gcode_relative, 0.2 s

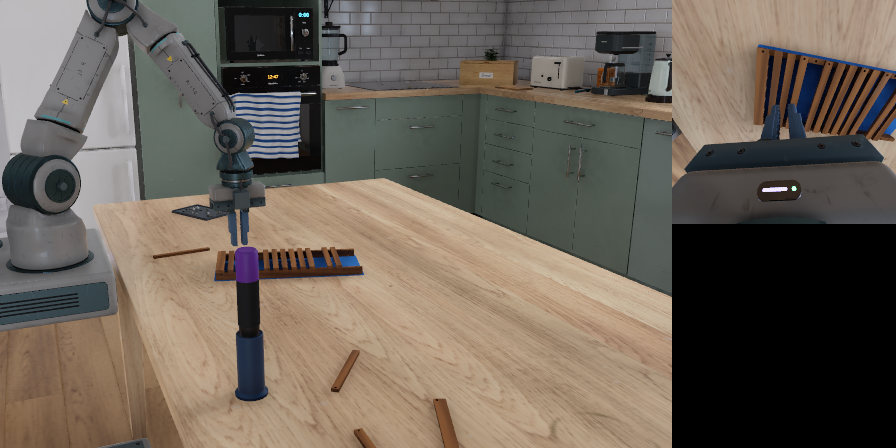R 438 -49 71, 1 0 -100, 100 -3 1, 11. Base. Camera 53 -1487 513, 38 89 -27, 92 -39 0

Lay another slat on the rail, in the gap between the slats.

G91 G1 X-9.6 Y21.3 Z6.9 A-0.1 B0.3 C12.9 S16.1
